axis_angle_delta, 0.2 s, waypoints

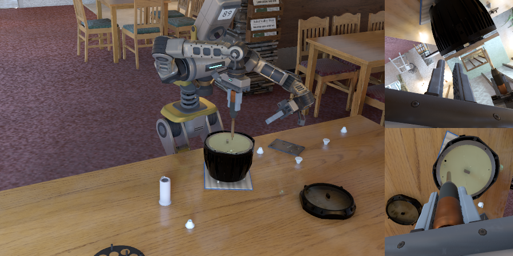R 492 -230 342, 0 1 -100, -100 5 0, 31. L 433 46 186, -14 -93 -33, 71 -33 62, 14. Base. Camera 1605 -1303 991, -71 56 -44, 61 79 2

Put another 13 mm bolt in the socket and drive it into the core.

right position: 0.7 -2.8 -0.8; rotation: -0.11 -0.01 -0.99 5.9; gripper: 0.0
left position: -0.4 1.0 -0.8; rotation: 0.15 -0.87 -0.47 15.5
base: 0.0 0.0 0.0
